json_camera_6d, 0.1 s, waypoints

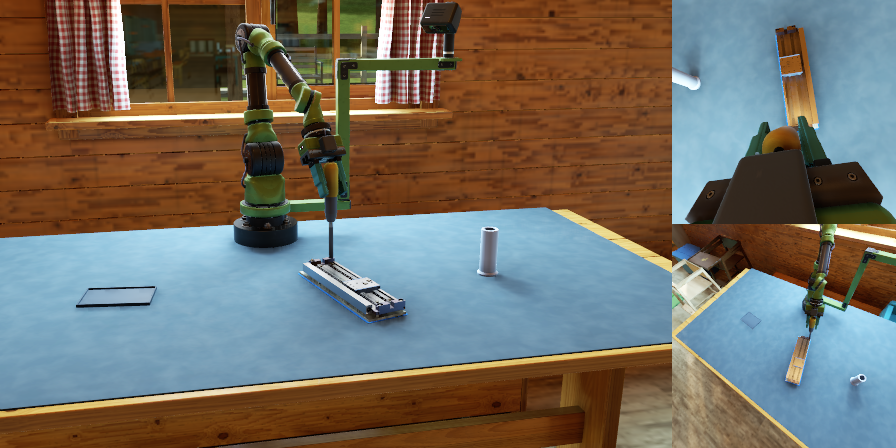R -7 -77 1634, 27 94 -19, -87 15 -48, 39. Camera 570, 0 -96 -28
{"arm": {"position": [-0.007, -0.077, 1.634], "rotation": [0.425, -0.291, -0.857, -0.865, 0.149, -0.479], "gripper": 0.039}}

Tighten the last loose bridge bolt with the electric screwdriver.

{"arm": {"position": [-0.011, -0.087, 1.631], "rotation": [0.425, -0.296, -0.855, -0.865, 0.144, -0.480], "gripper": 0.029}}
